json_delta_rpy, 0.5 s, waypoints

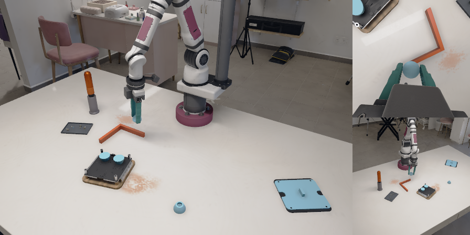R 272 -111 867, 0 -10 -100, -49 -87 9, 37. Camera 973 529 1455, -71 -46 -53, -54 84 0

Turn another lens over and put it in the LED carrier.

{"arm": {"position": {"x": 186.9, "y": 25.2, "z": -6.1}, "rotation": {"roll": -10.7, "pitch": -24.6, "yaw": -7.2}, "grip": 0.40}}
